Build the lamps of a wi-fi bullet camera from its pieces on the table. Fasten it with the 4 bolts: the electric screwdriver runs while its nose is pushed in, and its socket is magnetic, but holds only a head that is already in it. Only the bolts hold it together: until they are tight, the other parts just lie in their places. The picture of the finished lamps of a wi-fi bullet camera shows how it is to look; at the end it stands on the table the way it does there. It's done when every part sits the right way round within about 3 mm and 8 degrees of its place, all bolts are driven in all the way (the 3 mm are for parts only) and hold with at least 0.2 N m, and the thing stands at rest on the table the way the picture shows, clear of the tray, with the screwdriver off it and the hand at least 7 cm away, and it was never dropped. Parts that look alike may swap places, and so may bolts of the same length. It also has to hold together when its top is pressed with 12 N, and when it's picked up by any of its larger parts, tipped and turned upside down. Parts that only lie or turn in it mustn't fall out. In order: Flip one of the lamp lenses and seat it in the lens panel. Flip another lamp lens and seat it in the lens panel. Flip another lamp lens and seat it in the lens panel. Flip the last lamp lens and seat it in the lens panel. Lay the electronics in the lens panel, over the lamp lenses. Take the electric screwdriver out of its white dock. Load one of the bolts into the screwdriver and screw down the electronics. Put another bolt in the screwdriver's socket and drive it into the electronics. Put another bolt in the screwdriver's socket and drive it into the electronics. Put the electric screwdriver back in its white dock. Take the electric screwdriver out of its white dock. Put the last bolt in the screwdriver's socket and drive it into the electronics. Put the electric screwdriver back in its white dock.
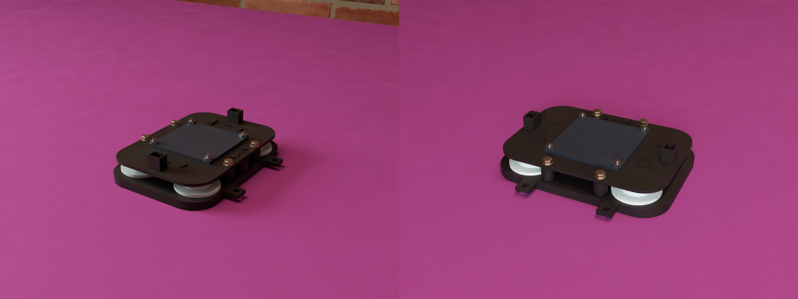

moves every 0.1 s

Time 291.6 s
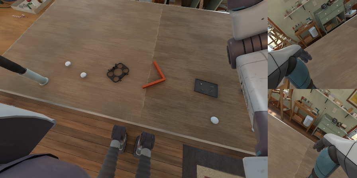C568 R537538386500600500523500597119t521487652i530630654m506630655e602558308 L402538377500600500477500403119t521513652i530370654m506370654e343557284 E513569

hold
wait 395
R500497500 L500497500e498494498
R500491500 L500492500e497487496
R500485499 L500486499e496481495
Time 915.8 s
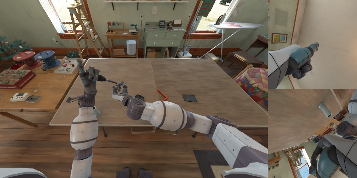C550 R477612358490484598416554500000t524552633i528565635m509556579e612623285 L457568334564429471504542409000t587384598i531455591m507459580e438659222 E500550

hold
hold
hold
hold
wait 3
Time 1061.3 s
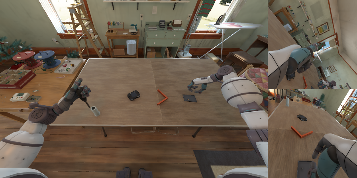C550 R635657373493598482414503551003t524541633i527575635m509555593e644606265 L439602327599489500499493400000t587384598i532437604m507440599e367621188 E500550

L510463476507501490500i500502495m500501496
L512466471508502487500m500501496
L513467468509502485500m500501496e543527481
L512468470510502484500m500501496
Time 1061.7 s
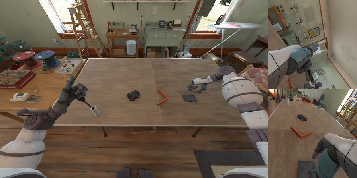C550 R635657373493598482414503551003t524541633i527575635m509555593e644606265 L443586315596472496497505400000t587384598i532438603m507442598e380629180 E500550

L512470474511503484500i500502495m500501496
L512473487511503484500m500501496e545529507
L513479505510503484500m500501496
L514486523510503484500m500501496
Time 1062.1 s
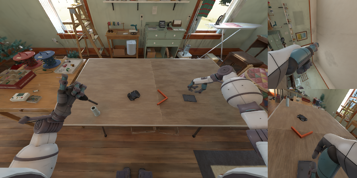C550 R635657374493598482414503551003t524541633i527575635m509555593e644606265 L448574309587452488497520402000t587384598i532439603m507443596e400642183 E500550

L515492536510502484500m500501496
L515493541510502484500m500501496e558534562
L515493540509502485500i500501495m500501496
L514493534508502488500m500501496
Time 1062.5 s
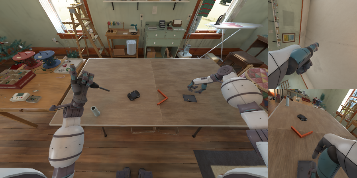C550 R635657373493598482414503551003t524541633i527575635m509555593e644606264 L453570324572435477501534406000t587384598i531440603m507445596e423656207 E500550

L511493527507501490500i500501495m500501496
L506495518505500493500
L502497510i500501495m500501495
L500498504
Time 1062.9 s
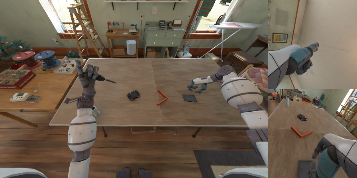C550 R635657373493598482414503551003t524541633i527575635m509555593e644606264 L456568333564429471504541409000t587384598i531440602m507445595e435659220 E500550

L500498501500500500500i500501495
hold
Li500501495
hold
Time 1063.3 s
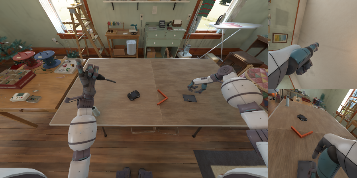C550 R635657373493598482414503551003t524541633i527575635m509555593e644606265 L456568333564429471504541409000t587384598i531441602m507446594e435659221 E500550

hold
hold
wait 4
L500499499501500500500
hold
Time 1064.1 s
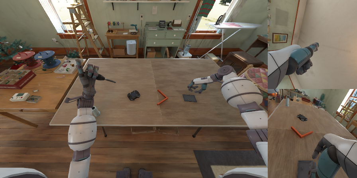C550 R635657373493598482414503551003t524541633i527575635m509555593e644606265 L456568333564429471504541409000t587384598i531441602m507446594e435659220 E500550

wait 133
R499500500
R497501500500498500500
R494502501500495499500
R491504502501493499500e499497506
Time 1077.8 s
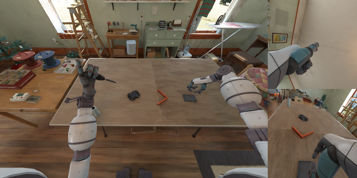C550 R634658373494598482412504548003t524541633i527575635m509555593e643606266 L456568333564429471504541409000t587384598i531441602m507446594e435659221 E500550

R487505503501491499500
R485505503501489498500e498495510
R482507504501487498500e498494512
R482507503502484498500e497493514
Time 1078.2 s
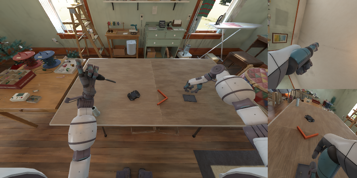C550 R628660375500599483406505533003t524541633i527575635m509555593e643604270 L456568333564429471504541409000t587384598i531441602m507446594e435659221 E500550

R480508503502482499500e495494516
R479507503502481499500e495492517
R478510502501479498500e495491519
R479508502501478498500e495489520
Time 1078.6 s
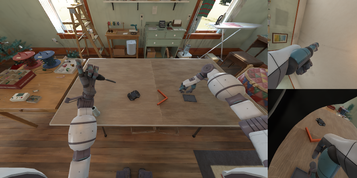C550 R619664376507599487400507505003t524541633i527575635m509555593e640601277 L456568333564429471504541409000t587384598i531441602m507446594e435659221 E500550

R480508501501477498500e494488520
R482508501501476499500e494487520
R484508500501475499500e494485521
R487508498500475499500e494485520
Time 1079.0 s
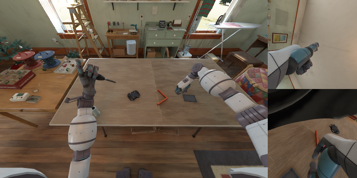C550 R611668376513599492405510469003t524541633i527575635m509555593e638596285 L456568333564429471504541409000t587384598i531441602m507446594e435659220 E500550

R490505499500475499500e494483520
R493506498499475499500e493483521
R497505497498476500500e494482520
R501503497497476500500e494481519
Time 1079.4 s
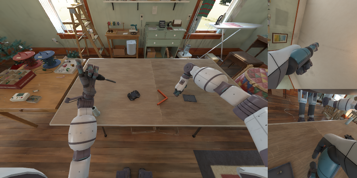C550 R608671376516599497423511437003t524541633i527575635m509555593e636588294 L456568333564429471504541409000t587384598i531441602m507446594e435659221 E500550

R504502496496477500500e494481518
R506500496496478500500e495480517
R510498496496480500500e496480515
R512497496495481500500e495481514
